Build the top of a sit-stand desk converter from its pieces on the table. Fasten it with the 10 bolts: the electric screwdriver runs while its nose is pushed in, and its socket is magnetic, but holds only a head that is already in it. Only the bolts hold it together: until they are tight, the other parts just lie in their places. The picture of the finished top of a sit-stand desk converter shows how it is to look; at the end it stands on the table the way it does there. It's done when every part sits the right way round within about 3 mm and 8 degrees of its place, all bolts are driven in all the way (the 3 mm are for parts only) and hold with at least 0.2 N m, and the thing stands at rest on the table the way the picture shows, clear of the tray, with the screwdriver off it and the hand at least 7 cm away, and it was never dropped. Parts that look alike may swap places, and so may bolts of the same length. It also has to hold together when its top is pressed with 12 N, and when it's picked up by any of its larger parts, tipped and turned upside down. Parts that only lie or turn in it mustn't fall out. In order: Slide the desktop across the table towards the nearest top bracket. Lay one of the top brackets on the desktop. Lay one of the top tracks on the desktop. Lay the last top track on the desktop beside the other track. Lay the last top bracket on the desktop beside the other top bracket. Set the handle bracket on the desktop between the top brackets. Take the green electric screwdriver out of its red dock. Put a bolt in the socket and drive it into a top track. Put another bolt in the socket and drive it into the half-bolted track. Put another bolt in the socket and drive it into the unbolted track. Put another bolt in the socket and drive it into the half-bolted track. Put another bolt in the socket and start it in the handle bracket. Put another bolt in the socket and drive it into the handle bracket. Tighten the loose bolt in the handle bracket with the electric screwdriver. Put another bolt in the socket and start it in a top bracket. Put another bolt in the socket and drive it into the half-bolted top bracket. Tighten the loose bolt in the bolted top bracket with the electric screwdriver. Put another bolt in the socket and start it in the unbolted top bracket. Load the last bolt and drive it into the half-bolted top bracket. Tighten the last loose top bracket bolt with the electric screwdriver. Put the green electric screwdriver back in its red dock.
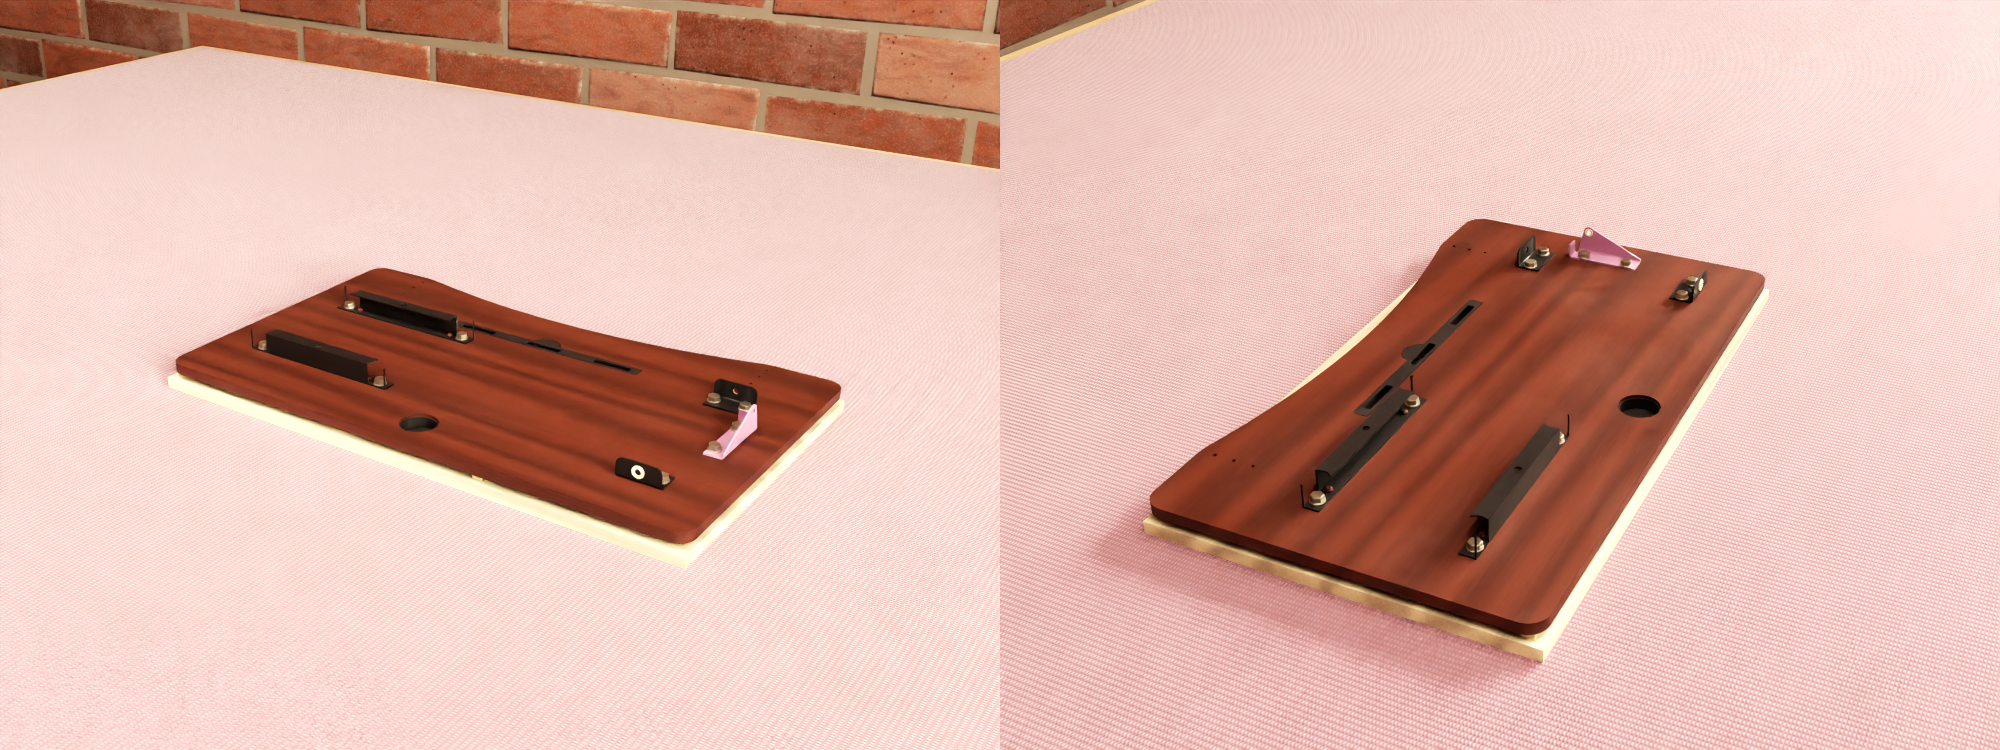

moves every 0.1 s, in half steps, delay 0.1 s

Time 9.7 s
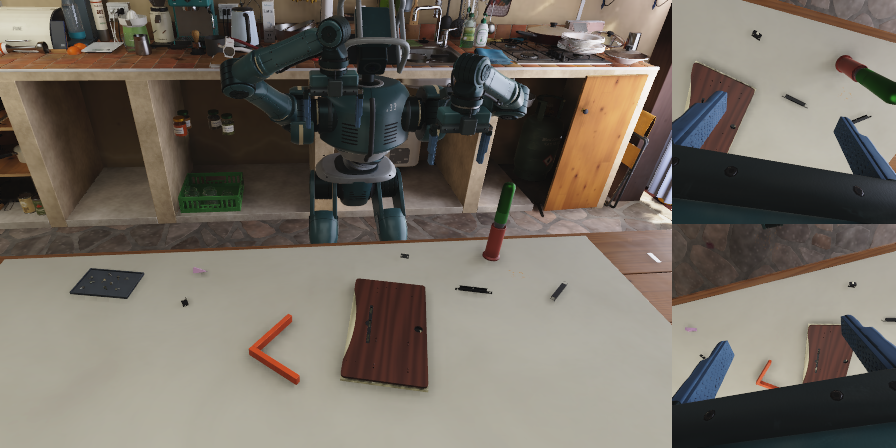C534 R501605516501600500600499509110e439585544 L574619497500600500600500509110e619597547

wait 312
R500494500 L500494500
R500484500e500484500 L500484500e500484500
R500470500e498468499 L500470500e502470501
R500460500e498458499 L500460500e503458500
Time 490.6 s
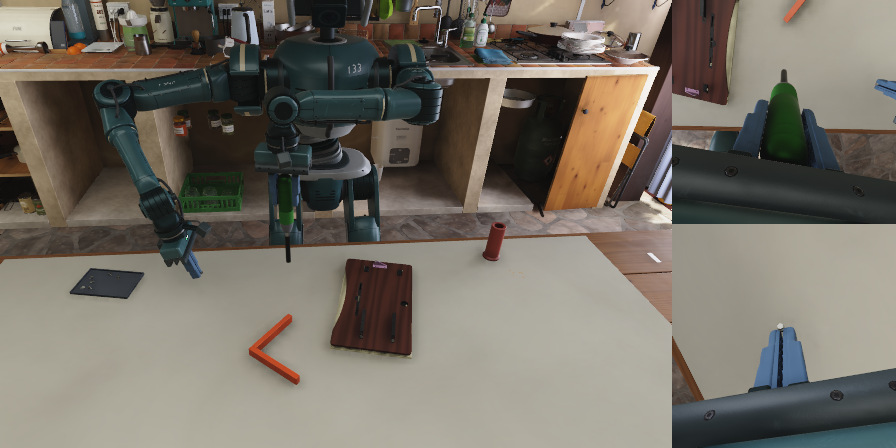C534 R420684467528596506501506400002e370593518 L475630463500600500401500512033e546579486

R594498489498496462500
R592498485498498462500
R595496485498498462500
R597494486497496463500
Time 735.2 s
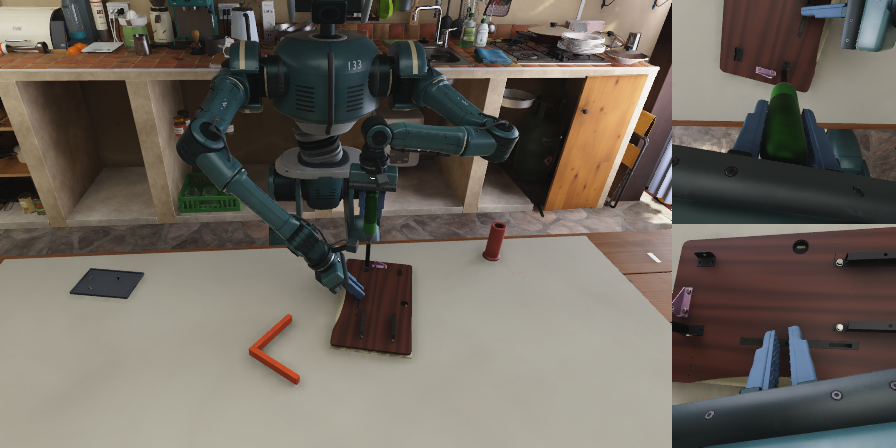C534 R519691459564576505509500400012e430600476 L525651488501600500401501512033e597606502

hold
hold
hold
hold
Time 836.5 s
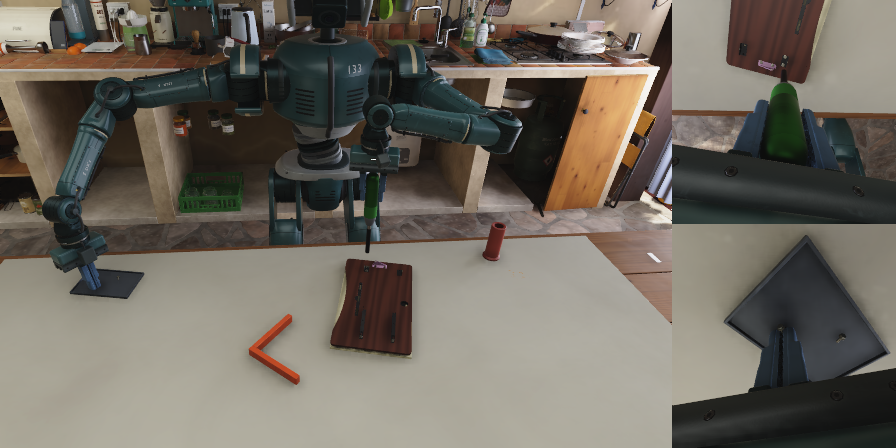C534 R352695468511599492559500581002e366594528 L524640488500600500401500512033e597600499

R507460500498492499500 L456482478e462462470
R526456502496478495500 L439476468
R544466500496460492500 L425474463
R557482497494444488500 L418472460e420466464
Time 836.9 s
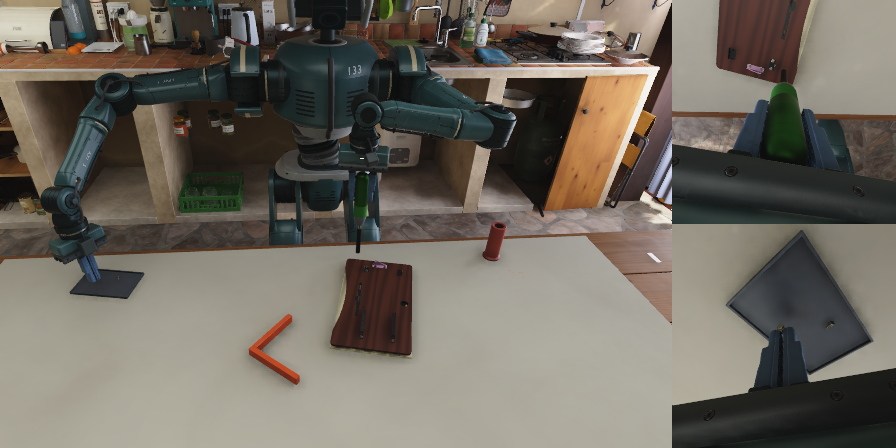C534 R354688468513599491553501585002e364593534 L516637484500600500401500512033e589595494

R565496495491436486500 L416472459e419452469
R570502496489434485500 L417468455
R571500497486436485500 L418468456
R571496497485436484500 L416468459
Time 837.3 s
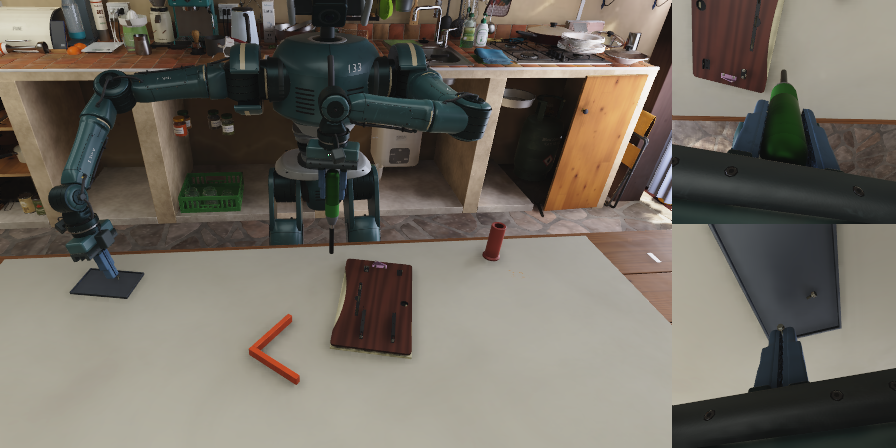C534 R367686467525597494511504599002e364592533 L498631475500600500401500512033e571587487

R568496498482436484500 L418472460
R568496498479436485500 L420472457
R567498496477438484500 L437492464
R566498494476440482500 L461522479
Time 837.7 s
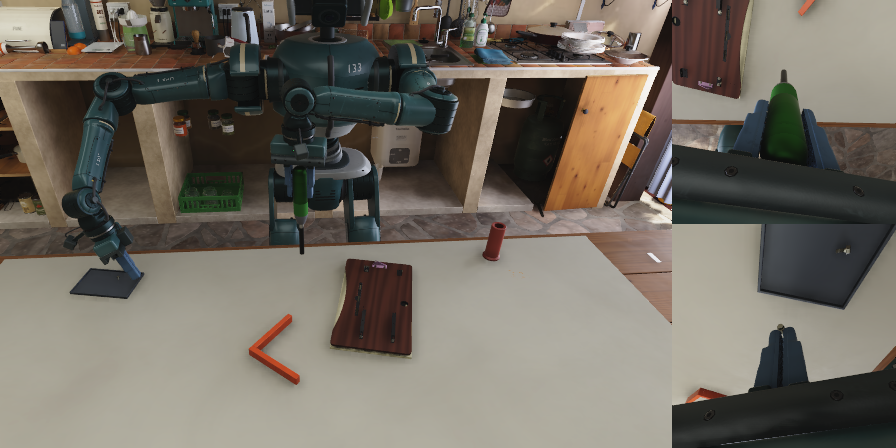C534 R384685466540592496461520590002e365593530 L479625465500600500401500512033e548582485

R566500494475440484500 L483540490
R567496496472440484500 L496534495
R567496499468442482500 L500518500
R566498498467444481500 L500506500
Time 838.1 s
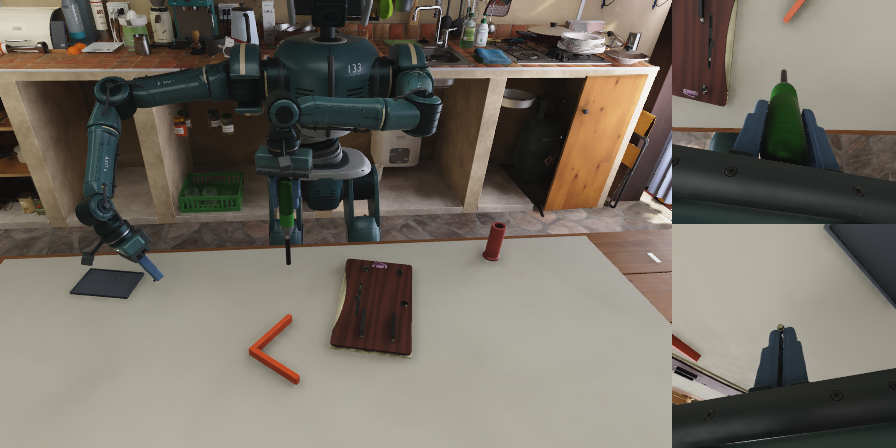C534 R397685465550587499433539564002e366594527 L475631463500600500401500512033e546585485

R567498496467444481500
R567494496464444481500
R566496498462446480500
R566498498460448481500e510510480
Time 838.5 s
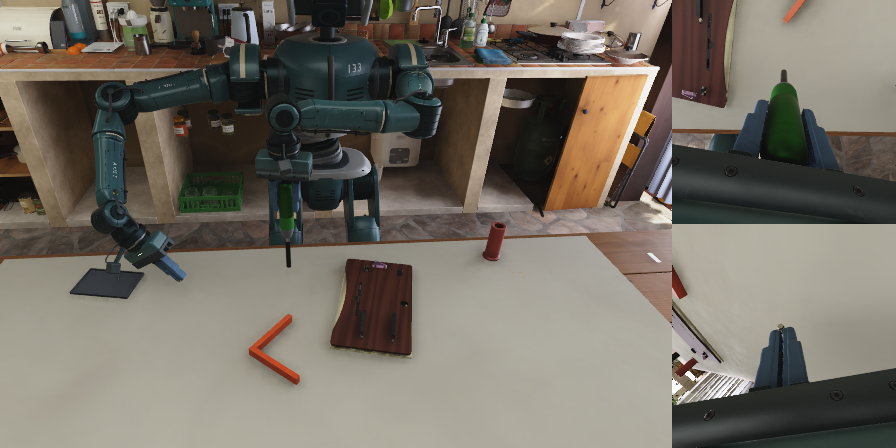C534 R411684464561579501422560520002e368597524 L475632463500600500401500512033e546586485

R567500499458450480500
R564500500455452480500
R563498499455452480500
R562496493454454479500
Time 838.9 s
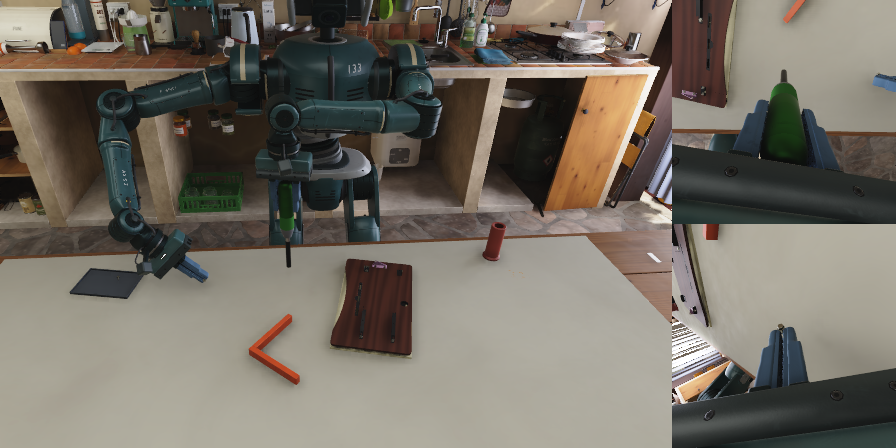C534 R427684464572569503436569466002e370601519 L475632463500600500401500512033e546586485

R566494491454456479500
R566492494452458478500
R566492494449460478500
R564494494448462477500
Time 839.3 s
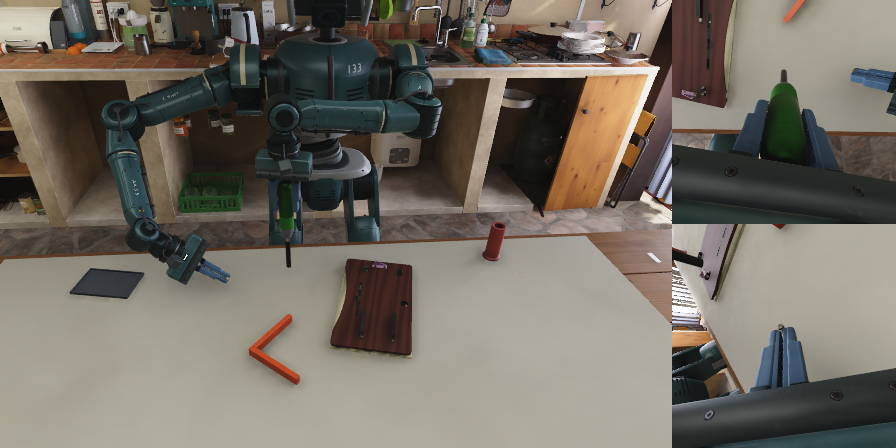C534 R439683462580560506459560431002e373605516 L475632463500600500401500512033e546586485

R565496495445464477500e518528481
R565498495445466477500
R565498495446468479500
R567498496448470480500
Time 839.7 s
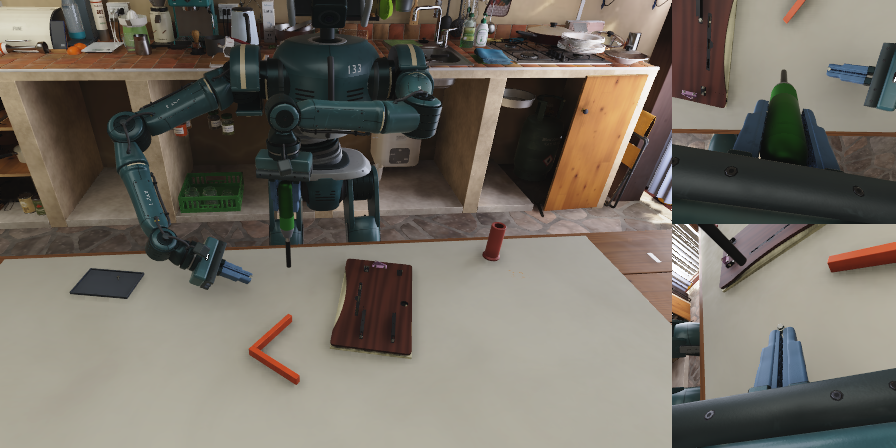C534 R453682461587549506490531405002e377611512 L475632463500600500401500512033e546586485

R570498499458478482500
R569500503475488490500
R560500506489494495500
R546498504
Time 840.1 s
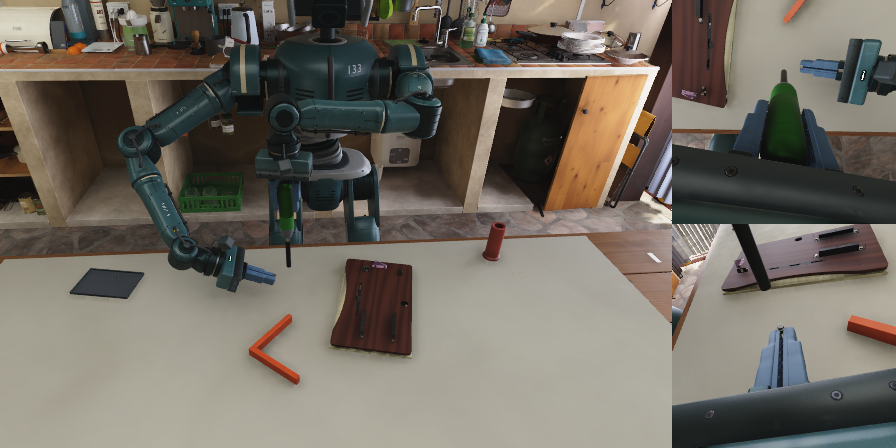C534 R468682461591541508508502400002e382619509 L475632463500600500401500512033e546586485

R528498503
R512498501
hold
R500500500
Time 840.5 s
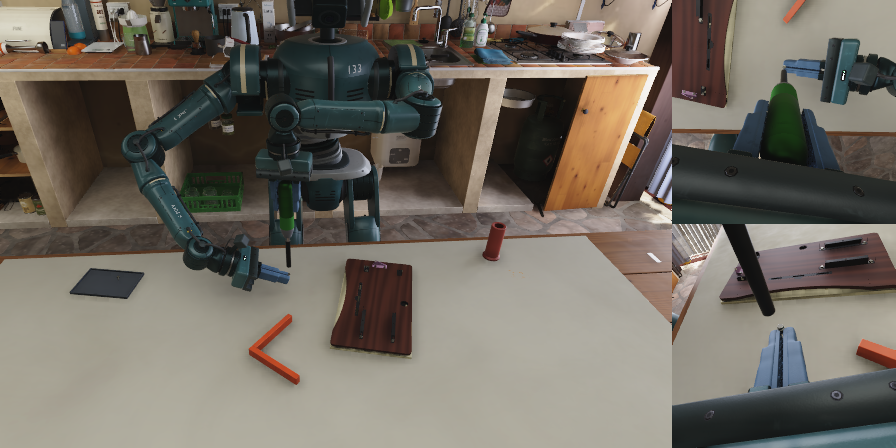C534 R475681461591540508509500400002e385620507 L475632463500600500401500512033e546586485

hold
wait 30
L500502500
L500506497
L499510494
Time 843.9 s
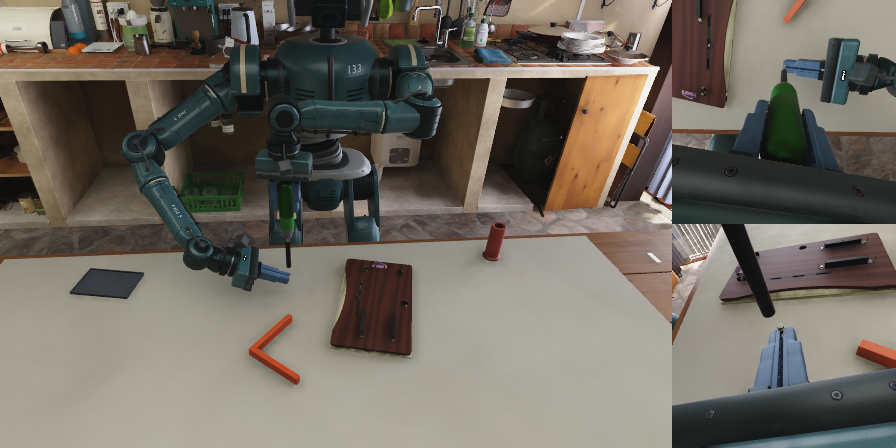C534 R475681461591540508509500400002e385620507 L475633463500600500401500512033e546586485

L499508494
L500508497
L501508498
R500498500 L503508500
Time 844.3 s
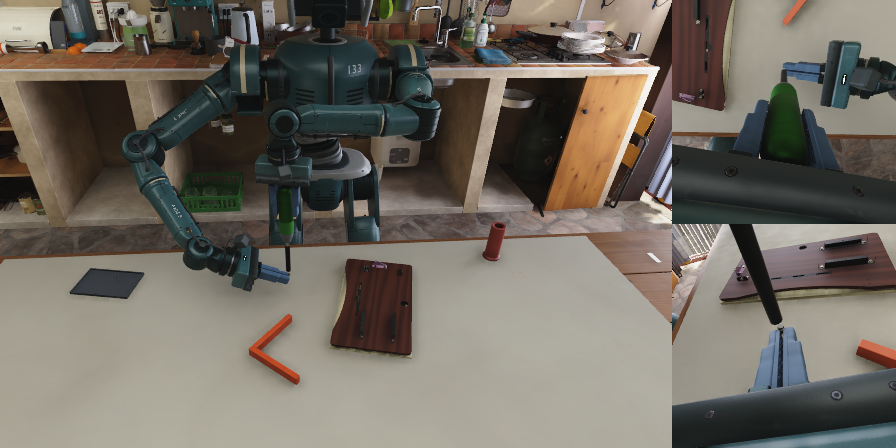C534 R475681461591540508509500400002e385620507 L475635462500600500401500512033e546588485

L502508501
L500506503
L499502502
L500500500
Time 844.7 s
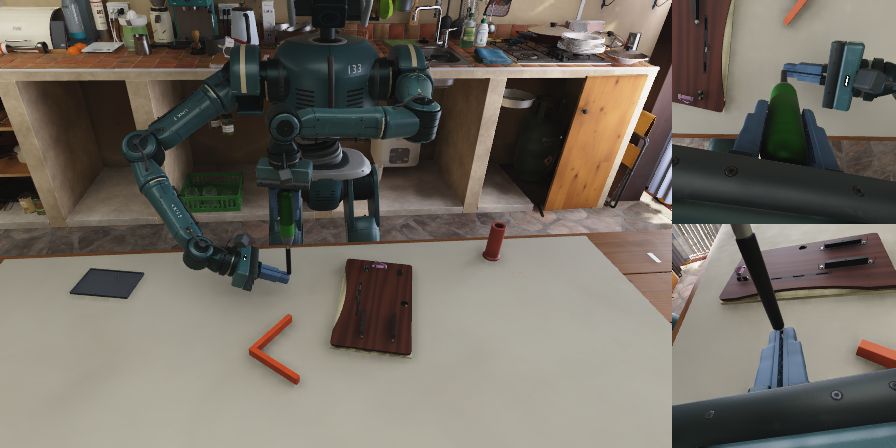C534 R475681461591540508509500400002e384620507 L475637462500600500401500512033e546588485

hold
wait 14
L500500500500490500500
L500500500500474500500
L500498500500464500500
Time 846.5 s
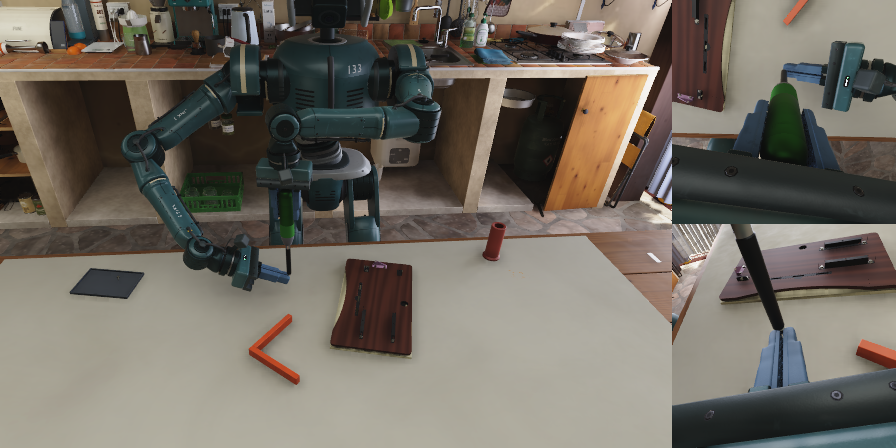C534 R475681461591540508509500400002e385620507 L475637462500600500400500507033e546588485

L500500500500462500500
L500500500500462500500
L497500500500462500500
L498500499500462500500
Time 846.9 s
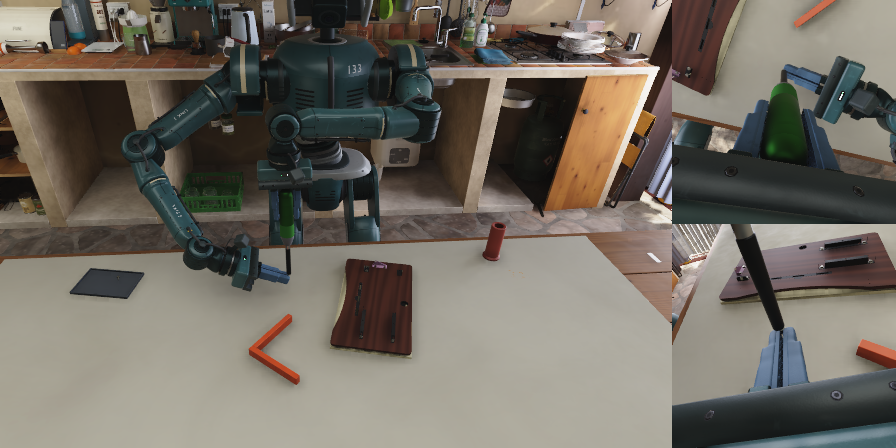C534 R475681461591540508509500400002e385620507 L475637462500600500402500479033e546588485

L498500499500462500500
L500500497500460500500
L501500498500462500500
L503500500500462500500
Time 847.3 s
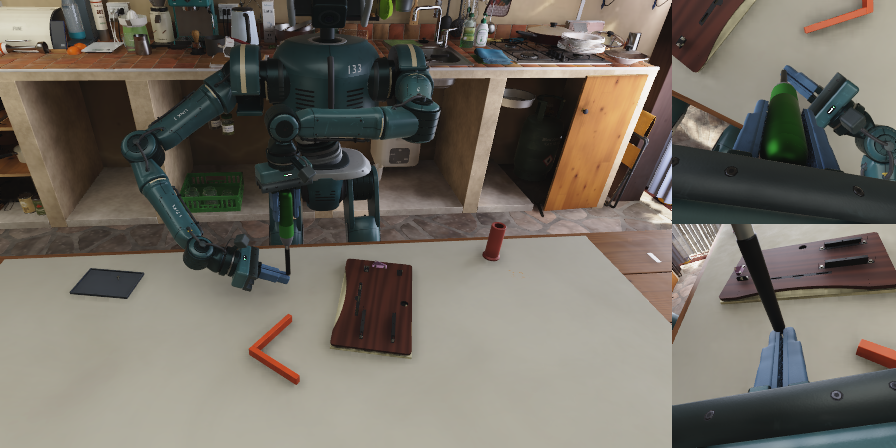C534 R475681461591540508509500400002e385620507 L475637462500600500411500455033e546588485

L504500501500462500500
L502498501501462498500
L499500502501462498500
L498500503500462500500
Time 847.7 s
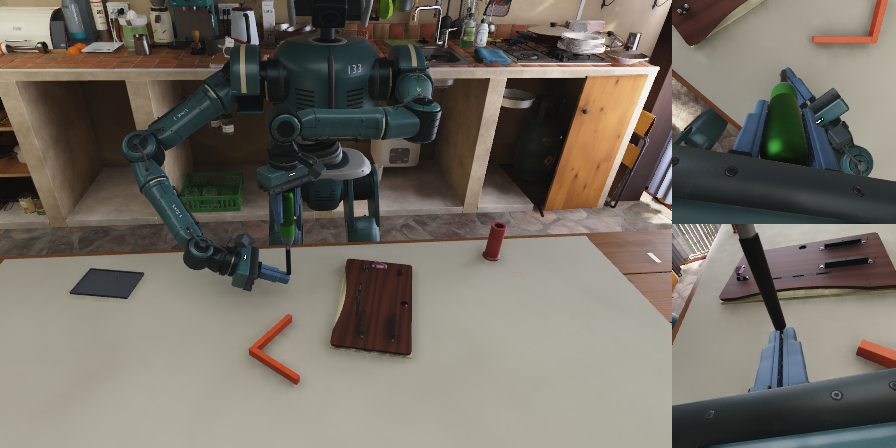C534 R475681461591540508509500400002e385620507 L475637462500600500430500429033e546588485

L499500502500462500500
L498498499500462500500
L498500499500462500500
L500500500500496500500
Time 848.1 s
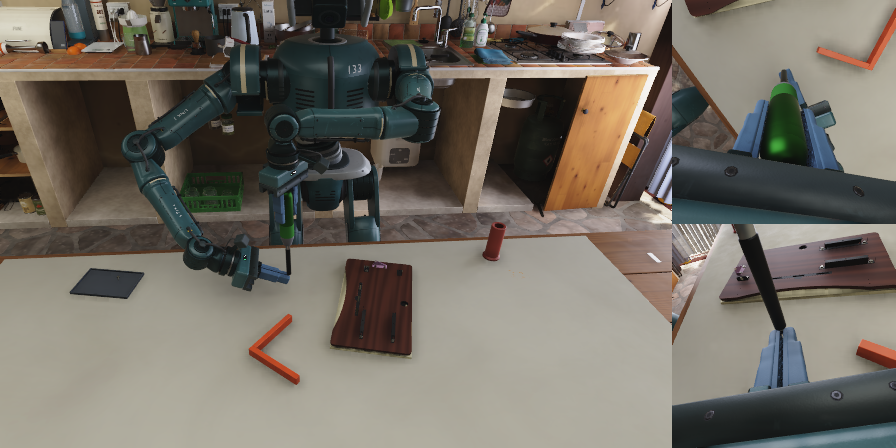C534 R475681461591540508509500400002e385620507 L475637462501600500449500414033e546588485

L500498500502548501500
L500498500502584501500
L500500500500594500500
L499500502499594502500
